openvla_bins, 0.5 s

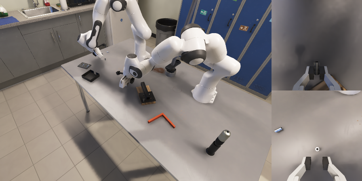R -352 -375 1492, 57 37 73, 41 64 -65, 24. L -74 -57 1191, -17 65 74, 49 -60 63, 11. Camera 841, 2 -72 -69

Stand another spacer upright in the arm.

128 128 128 128 128 128 76 147 137 110 94 165 72 0
